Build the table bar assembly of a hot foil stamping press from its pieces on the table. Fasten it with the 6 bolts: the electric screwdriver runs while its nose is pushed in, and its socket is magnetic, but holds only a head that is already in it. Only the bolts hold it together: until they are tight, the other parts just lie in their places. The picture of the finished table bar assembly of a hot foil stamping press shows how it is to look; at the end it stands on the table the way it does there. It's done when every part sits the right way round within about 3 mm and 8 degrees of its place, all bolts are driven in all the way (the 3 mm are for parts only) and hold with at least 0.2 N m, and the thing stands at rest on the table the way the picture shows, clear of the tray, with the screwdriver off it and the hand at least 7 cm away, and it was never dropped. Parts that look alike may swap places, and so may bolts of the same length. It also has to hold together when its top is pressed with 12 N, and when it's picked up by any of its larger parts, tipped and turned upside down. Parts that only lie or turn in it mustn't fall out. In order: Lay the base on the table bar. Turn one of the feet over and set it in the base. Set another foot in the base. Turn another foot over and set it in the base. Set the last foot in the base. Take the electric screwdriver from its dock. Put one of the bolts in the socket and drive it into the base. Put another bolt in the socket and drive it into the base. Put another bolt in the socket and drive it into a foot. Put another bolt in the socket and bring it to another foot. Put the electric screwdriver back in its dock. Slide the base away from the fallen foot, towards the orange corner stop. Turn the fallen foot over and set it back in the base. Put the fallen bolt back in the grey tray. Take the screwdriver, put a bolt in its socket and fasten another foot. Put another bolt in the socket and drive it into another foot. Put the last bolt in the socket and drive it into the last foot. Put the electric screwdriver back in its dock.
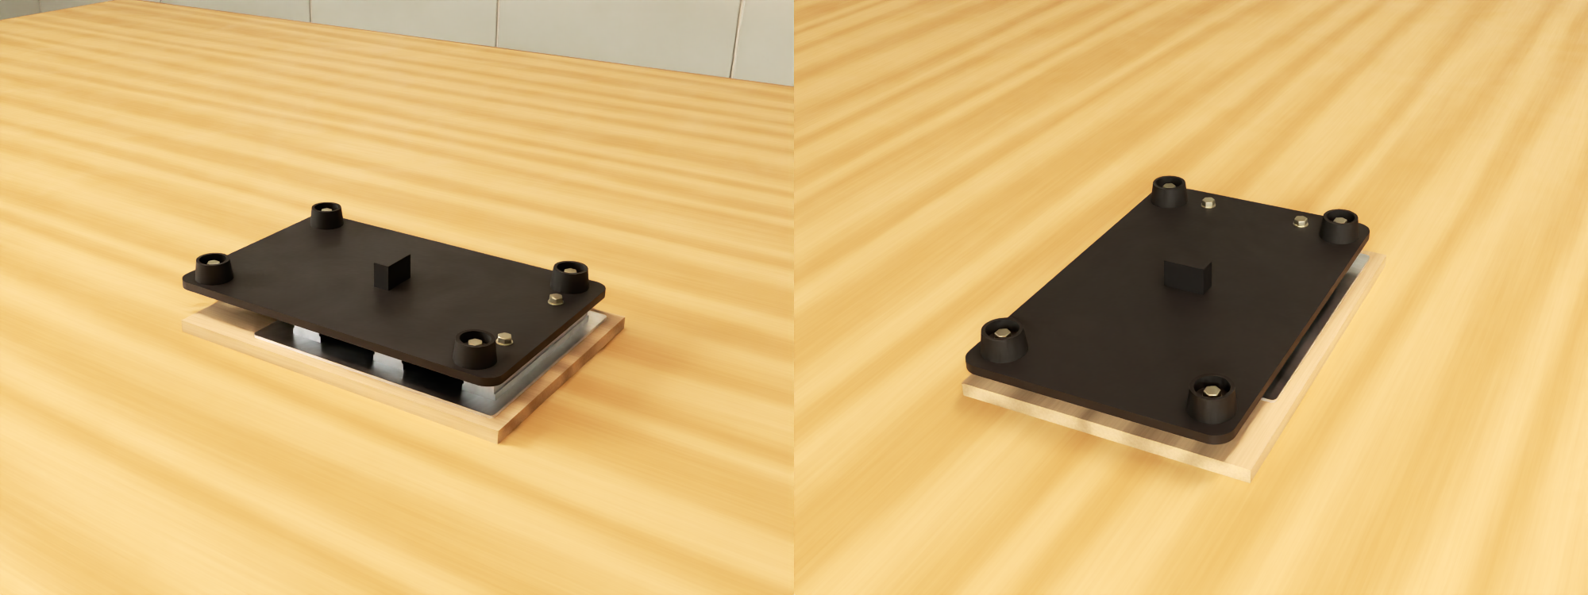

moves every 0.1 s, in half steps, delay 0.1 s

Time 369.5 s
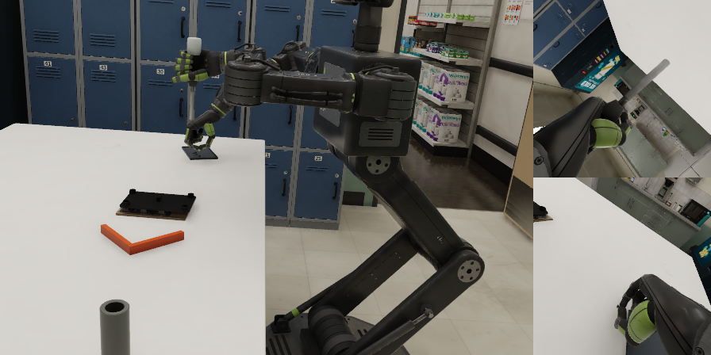C518 R453615659503598483401500486000t518540606i519553607m506544564r490542558l478541552e530539719 L441545597418505443556483419000t535435602i520463569m505464569r491469566l479471565e493539530

R502468459500488500500 Lm501493488r500489484
R503462451500486500500 Ll498489482
R504466457494488499500
R501472467488490498500
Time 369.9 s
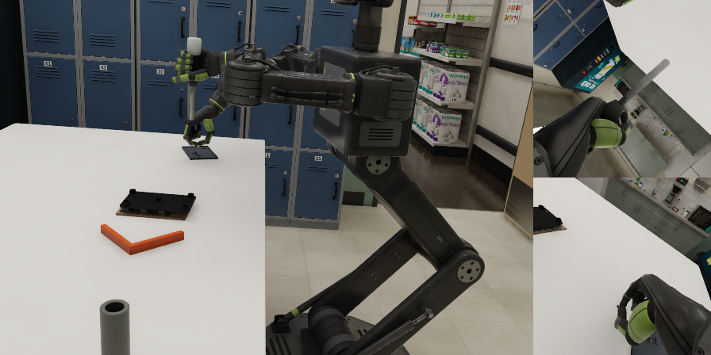C518 R454608650504598482403500476000t518540606i519553607m506544564r490542558l478541552e527544718 L441545597418505443556483419000t535435602i520463569m506464569r491469566l479471565e493539530

R500478474485492496500 Lm500493488
R501480478483494494500 Lr499489483
R503484481481496495500
R504490485481496495500
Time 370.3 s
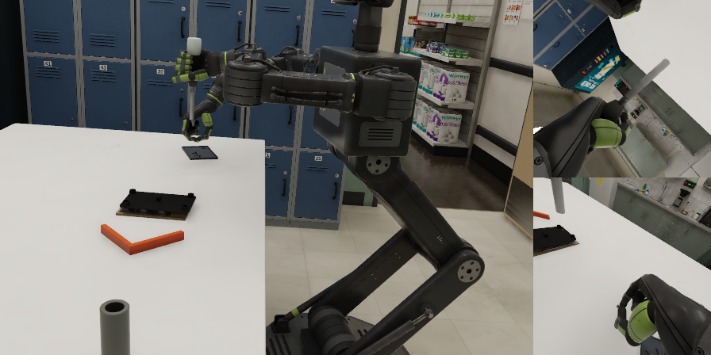C518 R453604645508596473404500471000t518540606i519553607m506544564r490542558l478541552e527545718 L441545597418505443556483419000t535435602i520463569m506464569r491469566l479471565e493539530

R504492487483496494500
R504490485483496494500 Lm499493488r498489483l499488482
R502490486483496494500
R502492486481496495500
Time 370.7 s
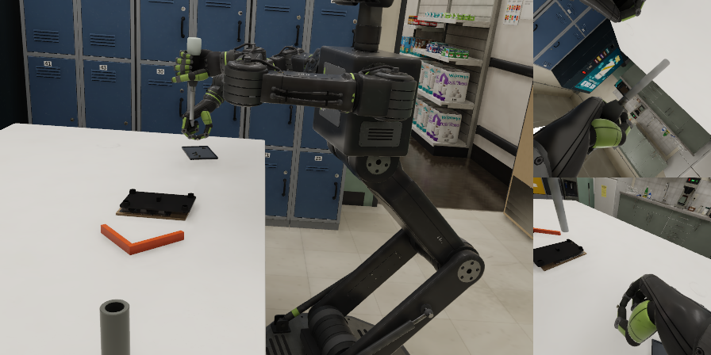C518 R454602642513591460405500468000t518540606i519553607m506544564r490542558l478541552e527544718 L441545597418505443556483419000t535435602i520463569m506464569r491469566l479471565e493539530

R502490484481496493500
R501488482481496493500
R501488482481494493500 Lt499495496
R501488482481494493500
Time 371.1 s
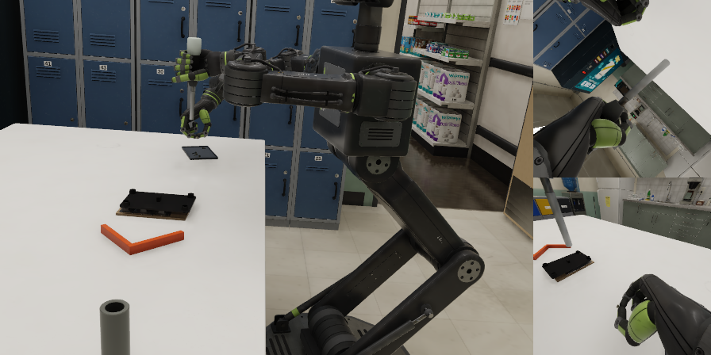C518 R454600637520582447406500465000t518540606i519553607m506544564r490542558l478541552e526547717 L441545597418505443556483419000t535435602i520463569m505464569r491469566l479471565e493539530

R501488480479496493500
R501488482479496491500
R499488482479494491500 Lm500493488l498489482
R499488480476494489500e489522492 Lt499495498
